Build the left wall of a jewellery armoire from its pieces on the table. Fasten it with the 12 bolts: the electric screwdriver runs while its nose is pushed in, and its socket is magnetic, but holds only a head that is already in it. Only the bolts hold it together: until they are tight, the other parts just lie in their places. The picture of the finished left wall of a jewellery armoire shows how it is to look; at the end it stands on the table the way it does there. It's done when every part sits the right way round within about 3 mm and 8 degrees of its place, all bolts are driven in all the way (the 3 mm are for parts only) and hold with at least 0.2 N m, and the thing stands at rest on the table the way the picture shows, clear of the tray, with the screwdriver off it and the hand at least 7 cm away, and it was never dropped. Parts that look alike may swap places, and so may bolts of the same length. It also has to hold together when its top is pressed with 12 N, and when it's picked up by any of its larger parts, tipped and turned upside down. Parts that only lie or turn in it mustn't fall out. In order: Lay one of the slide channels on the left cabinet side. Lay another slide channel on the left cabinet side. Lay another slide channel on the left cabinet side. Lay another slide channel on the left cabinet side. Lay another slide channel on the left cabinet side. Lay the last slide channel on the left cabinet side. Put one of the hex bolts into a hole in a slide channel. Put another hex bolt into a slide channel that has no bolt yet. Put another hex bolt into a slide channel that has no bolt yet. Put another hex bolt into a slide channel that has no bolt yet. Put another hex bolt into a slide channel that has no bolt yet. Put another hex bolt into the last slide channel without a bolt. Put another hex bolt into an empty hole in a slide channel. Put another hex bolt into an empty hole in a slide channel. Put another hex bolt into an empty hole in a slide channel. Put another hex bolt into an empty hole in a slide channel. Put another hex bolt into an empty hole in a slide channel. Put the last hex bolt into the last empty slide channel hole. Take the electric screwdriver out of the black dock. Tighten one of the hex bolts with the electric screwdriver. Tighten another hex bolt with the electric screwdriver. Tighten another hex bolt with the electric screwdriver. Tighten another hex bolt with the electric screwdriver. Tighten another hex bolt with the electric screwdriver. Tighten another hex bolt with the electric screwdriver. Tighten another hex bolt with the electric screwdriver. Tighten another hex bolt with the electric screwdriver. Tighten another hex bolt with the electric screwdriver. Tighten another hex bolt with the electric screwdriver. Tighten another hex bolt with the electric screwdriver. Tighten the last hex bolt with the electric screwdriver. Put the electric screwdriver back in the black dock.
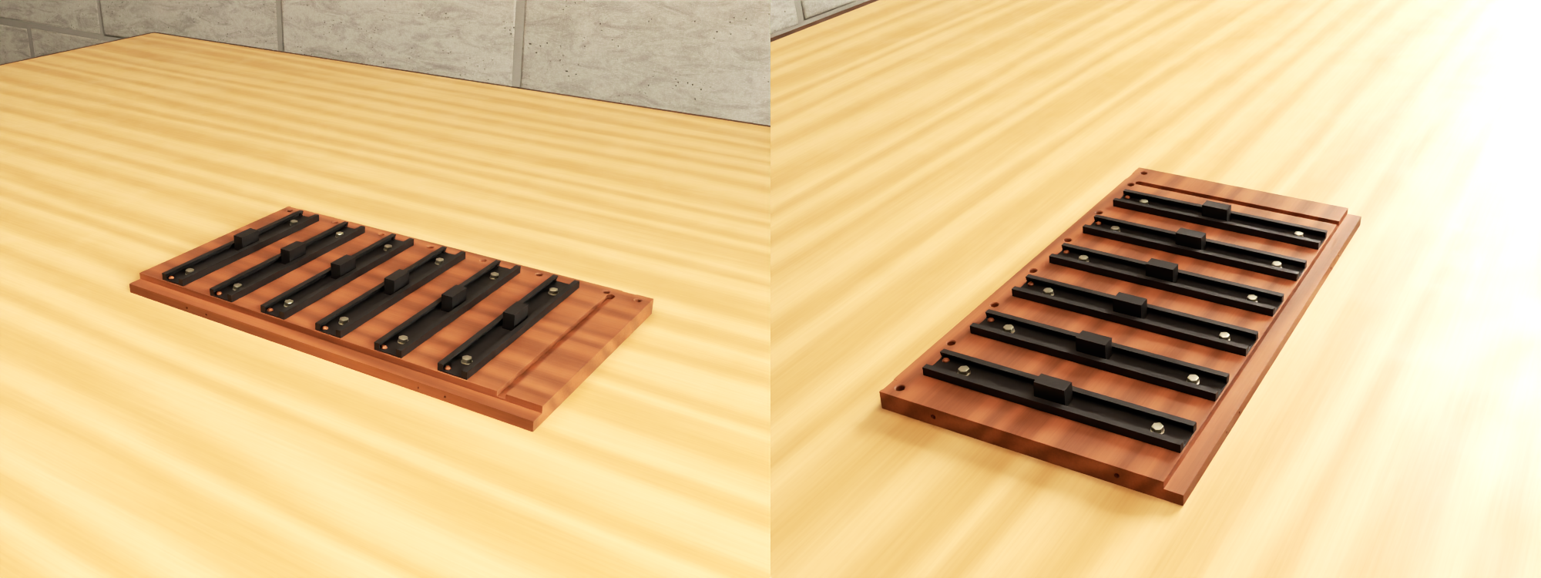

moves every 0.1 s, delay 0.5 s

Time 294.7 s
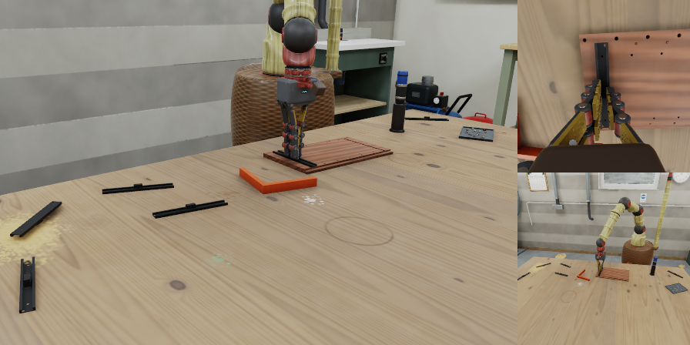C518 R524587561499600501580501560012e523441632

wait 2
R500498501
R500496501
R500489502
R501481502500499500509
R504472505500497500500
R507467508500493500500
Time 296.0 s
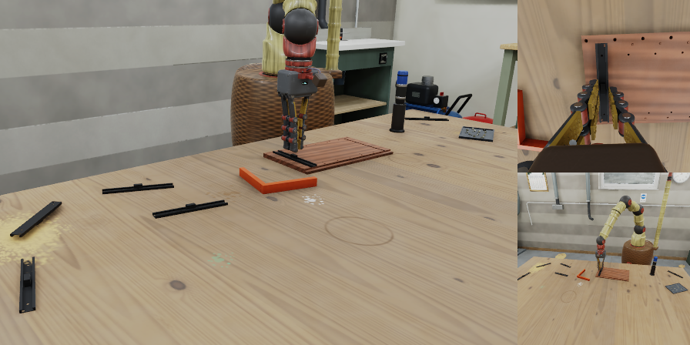C518 R525579562499600501578501562016e524434638

R525464527501476499500
R524465527501476499500
R523465527501476500500
R524465528501476500500
R526466528501476499500
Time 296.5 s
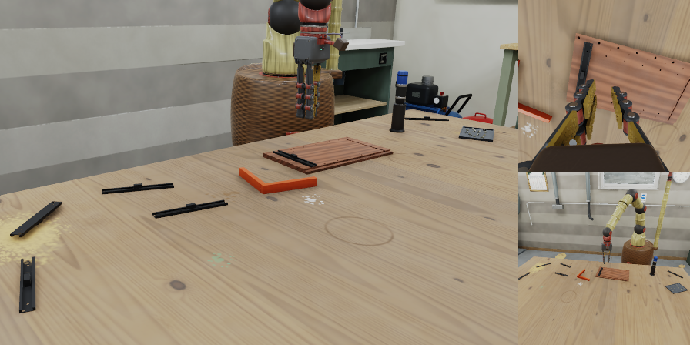C518 R535559573498600499553502585025e528421656

R527467529501475499500
R528469530501474500500
R528470531501473500500
R528471533502472499500
R528473534502471499500
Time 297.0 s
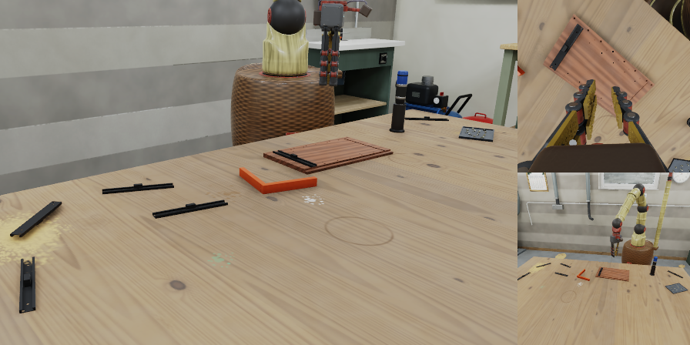C518 R548541588498600498511502599024e530412675

R529476533501471499500
R530480534501471500500
R532484535501470500500
R533489535501469499500
R534493536502468499500
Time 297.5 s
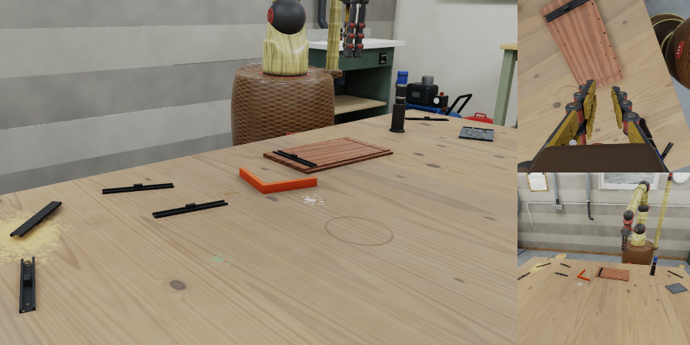C518 R563526604499600498463502593024e529407692

R534497536502468499500
R533500536501468499500
R532505537501469499500
R532509537501469499500
R532514536501470499500
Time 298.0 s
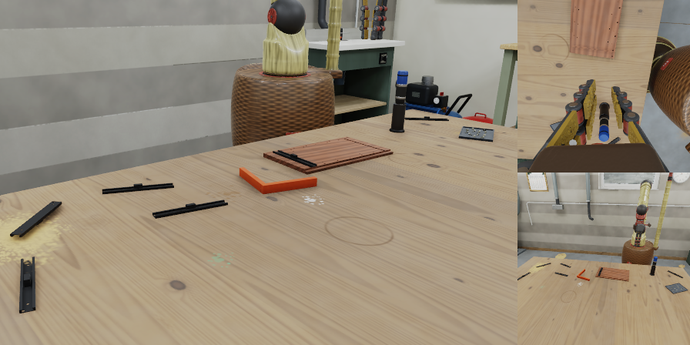C518 R580518622500600497419502559024e526405702

R532518535501470499500
R530521534501471499500
R529523534501472499500
R528526534501472499500
R528530533501473499500
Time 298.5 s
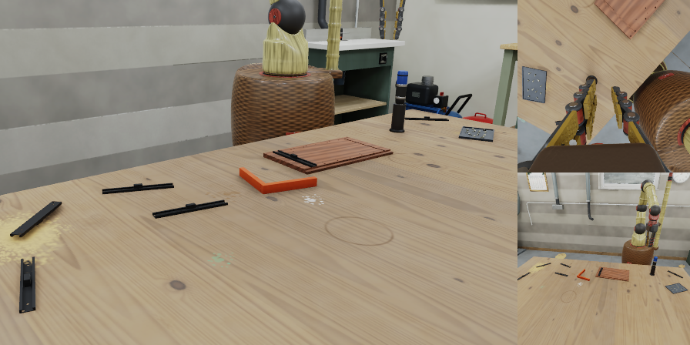C518 R597520641501600498400501506024e527406703

R528530531501474499500
R527530529501474499500
R526531529501475499500
R526532529501476499500
R526533529501476499500
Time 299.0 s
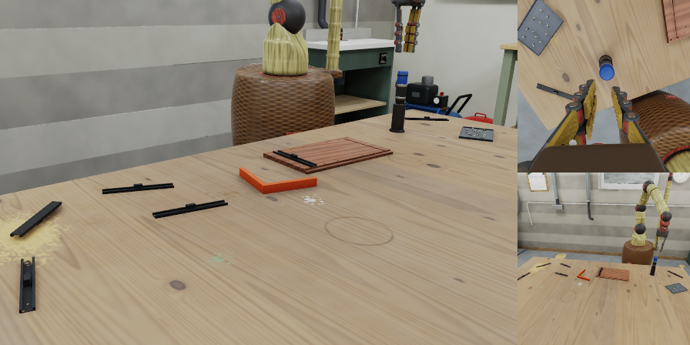C518 R613533659501600498411500455024e537408700

R526534529501476499500
R524535528501476499500
R523535527501477499500
R523536526501478499500
R521537525501479499500
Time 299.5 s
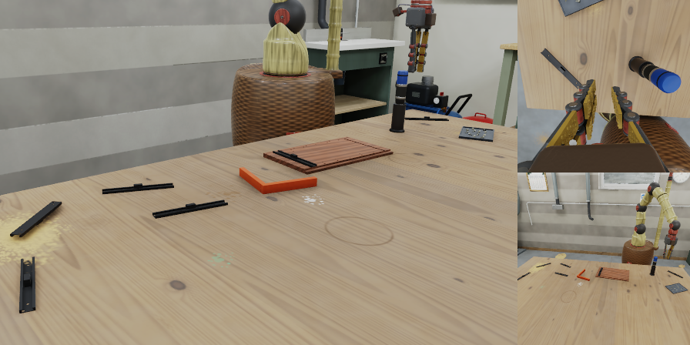C518 R628550674501600499440500420024e554413698

R518532521500482498500
R512525515500487498500
R506515509501493499500
R503508504501497499500
hold
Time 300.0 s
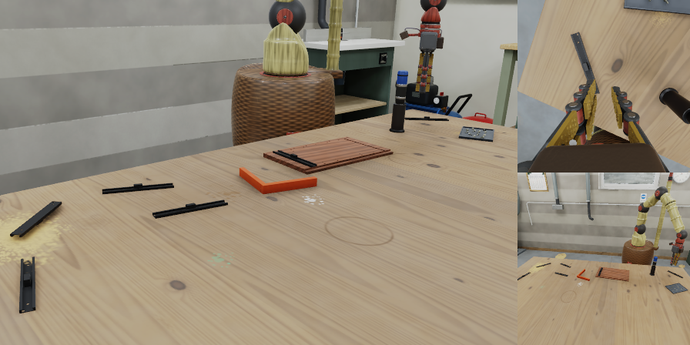C518 R641569688500600500478500402025e573424700

R500500501
hold
hold
hold
hold
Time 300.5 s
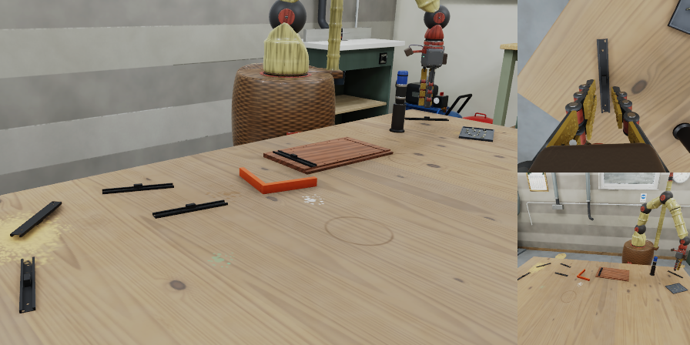C518 R646580693501600501495501400024e580428701

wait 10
R499498501500500500492
R499500501
R500502500
R501506500
R502510500
R501513500
R500513499
R500510499
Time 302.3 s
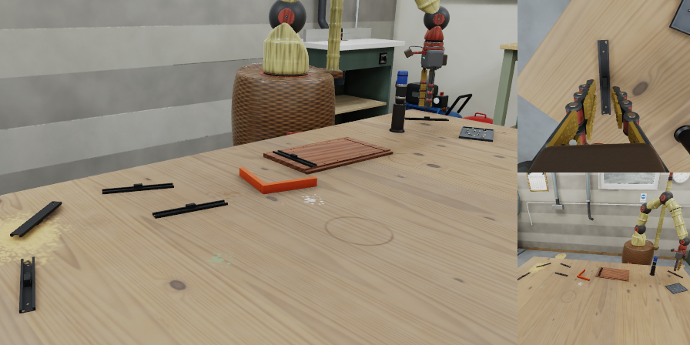C518 R646581693502600501494501400023e581429701

R500508500
R500505501
R500502501
R499500501
hold
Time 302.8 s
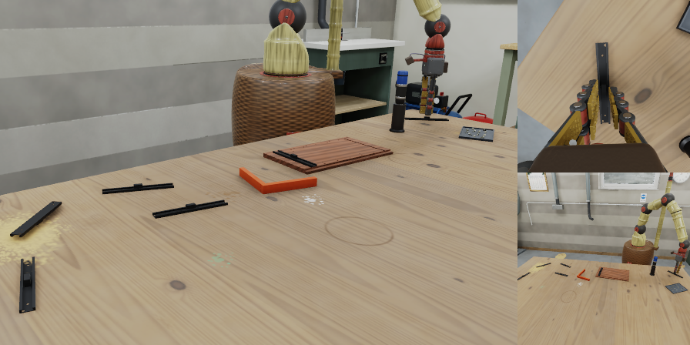C518 R647587693501600501494501400017e585433700

hold
hold
hold
hold
hold
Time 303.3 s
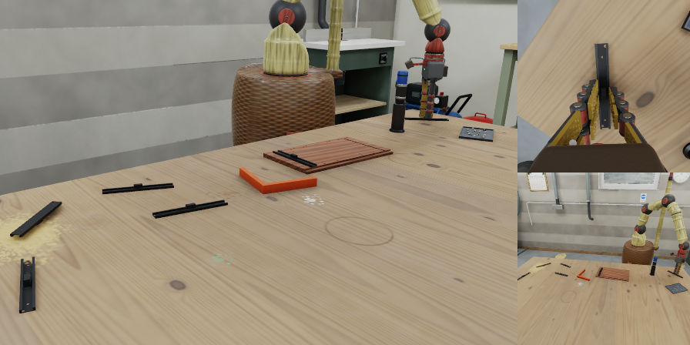C518 R648589693502600501494501400016e587434700

hold
hold
hold
hold
hold
R499498500499500500491
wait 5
R499499501
hold
R499499501500500500497
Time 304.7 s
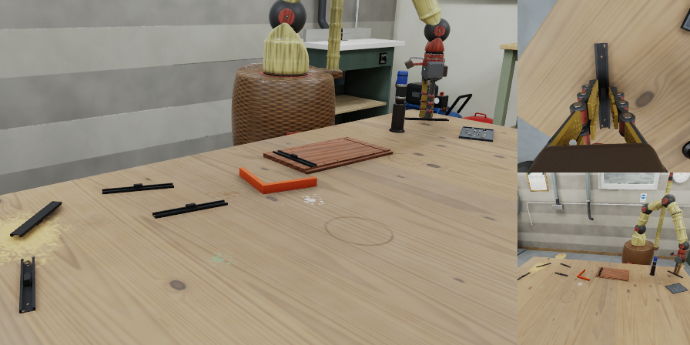C518 R648589693501600500494500400014e587434700

hold
hold
hold
hold
R499497501
R500494501
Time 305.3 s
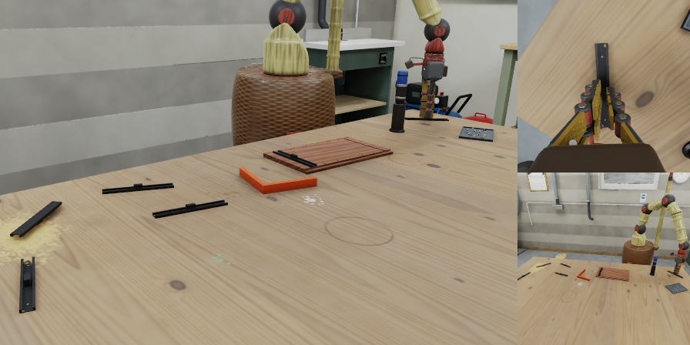C518 R648589693501600500494500400008e587434700

R500486501
R499479501
R497471499500502499500
R494466496500505500500
R489462491500510500500
R484460485500514500500
R479461480500518501500
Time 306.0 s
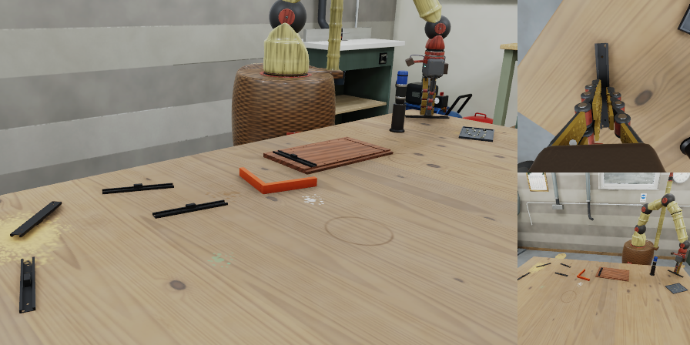C518 R648585693502600500494501400007e584432700

R477462477500521501500
R476462474500523501500
R475462473500524501500
R476462473500525501500
R476463473499525501500
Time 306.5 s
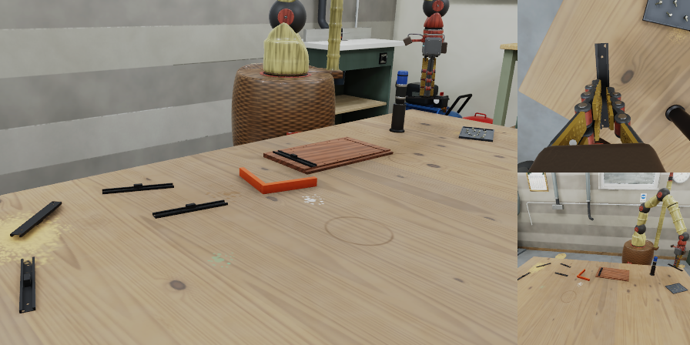C518 R641566687502600500474501403007e569420699

R474464473499525501500
R474465472499526501500
R473467471500526501500
R473468471500527501500
R471469471499528501500
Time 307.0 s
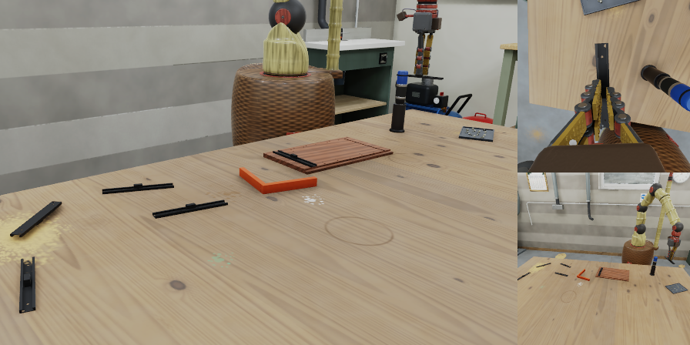C518 R629546672502600500436502423007e550412698

R470470470499529501500
R469473469499530501500
R468476468500530501500
R467480468500531501500
R466484467499532501500
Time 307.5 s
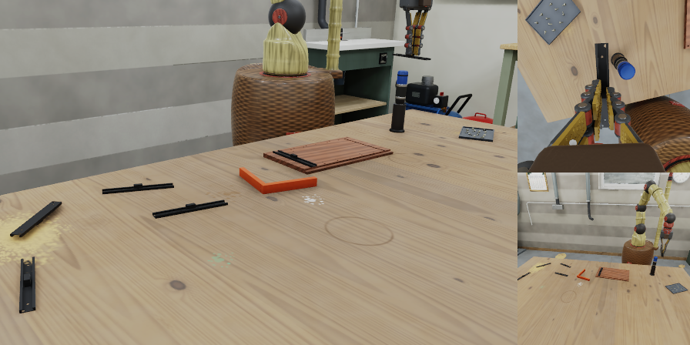C518 R615529657502600500407502463007e535407700

R466488466499533502500
R465492465499533502500
R465497464499533501500
R465501465499534501500
R466506466499534501500
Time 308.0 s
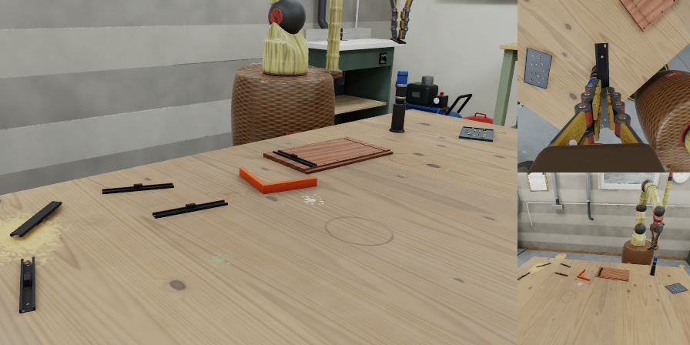C518 R598518640502600500402502518007e527405703

R466512466499532501500
R466517466499531501500
R467521467499531501500
R468523467499531501500
R469525468499530501500
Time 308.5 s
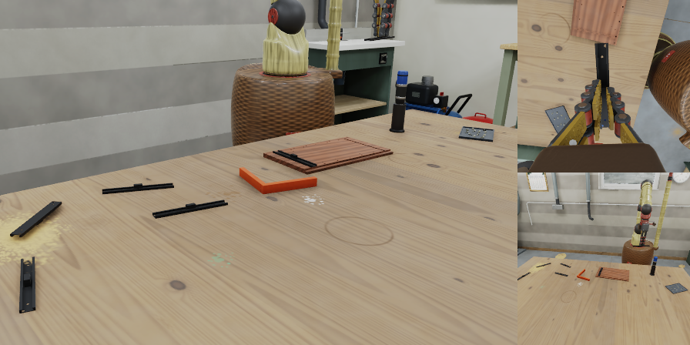C518 R581518621501600499430501571007e527405700

R471528470499528501500
R471531471499527501500
R471532472499527501500
R471534473499526501500
R473534472499526500500
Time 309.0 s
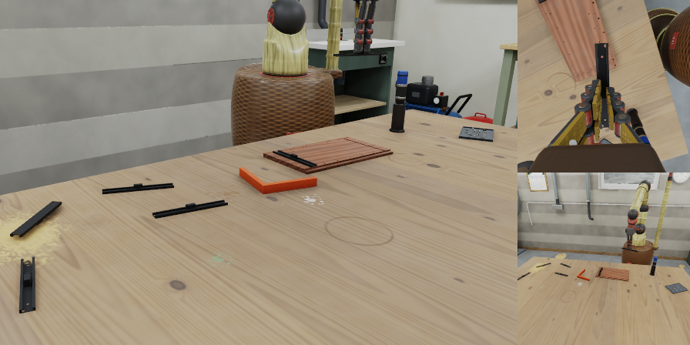C518 R565529604500600500479500598007e530408687

R474534473499525500500
R475534474499524501500
R475535474499524501500
R476536474498524501500
R476536476499524501500
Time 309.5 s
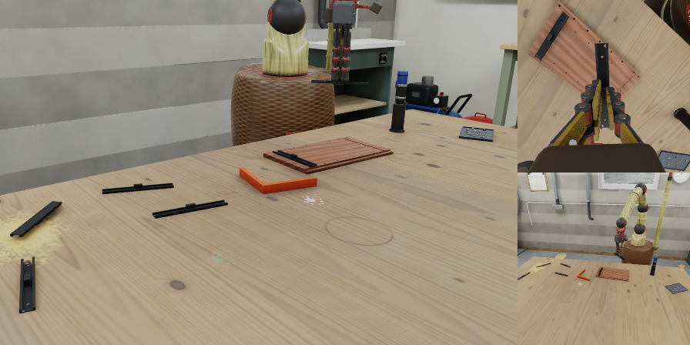C518 R551547588500600501527499596007e531414669

R479535479499521500500
R482535481499518500500
R487532487498513501500
R491528493499507501500
R495521498499503500500
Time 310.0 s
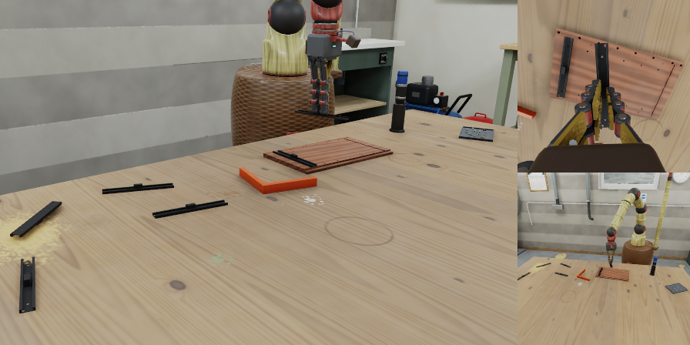C518 R539566574499600501566499575007e529425650

R498515500
R499507501
R499503501
hold
hold
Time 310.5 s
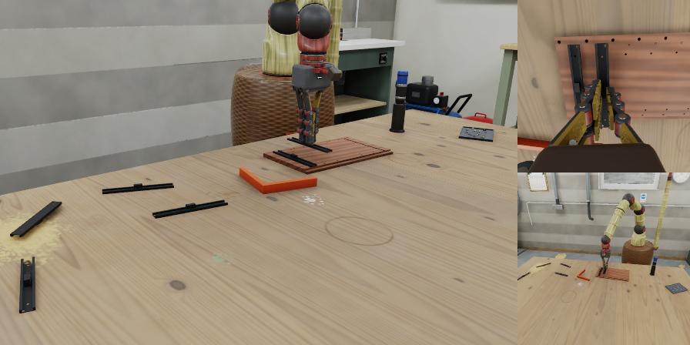C518 R533582568500600501580499560007e527435638

hold
hold
hold
hold
hold
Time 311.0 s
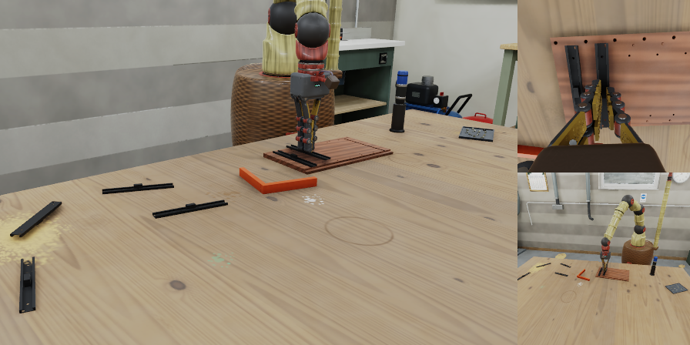C518 R533584568500600500580500560007e527436637

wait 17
R500499500
R500500499
R499501499
R499502500501500501500
R499501501
R499501500
R499500500
R499500501
R500500501
R500501501
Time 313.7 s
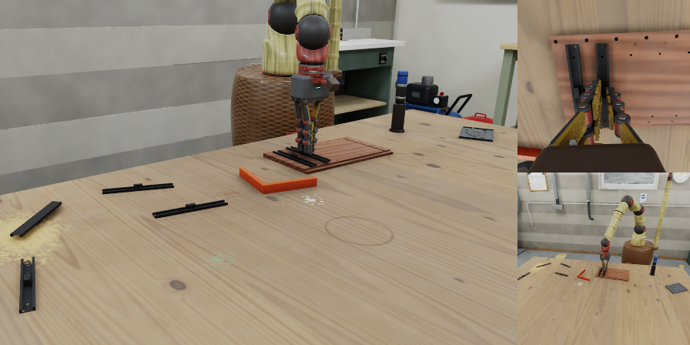C518 R533586568499600502580500560007e528438636

hold
hold
hold
hold
hold
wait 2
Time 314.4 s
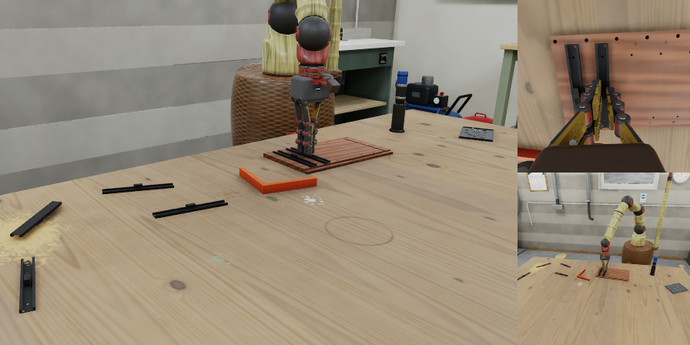C518 R533586568499600501580500560007e528438635

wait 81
R500500501500500500508
hold
hold
hold
hold
hold
hold
hold
hold
hold
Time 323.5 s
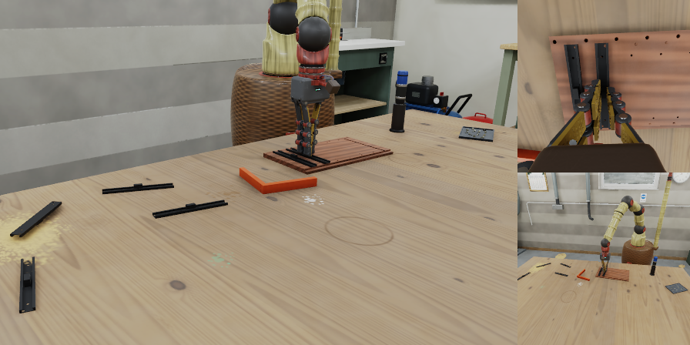C518 R533587567499600502580500560016e528438635

hold
R499497500
R499496500
R499491501
R500485502
R500480501
R499478501
R499481500
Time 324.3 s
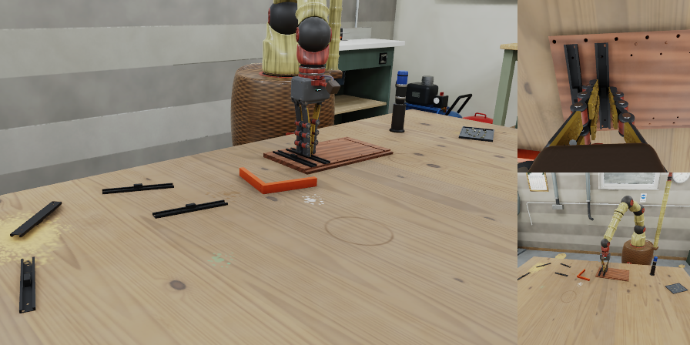C518 R533586567499600502580500560015e528438635

R500486500
R500493501
R500496501
hold
hold
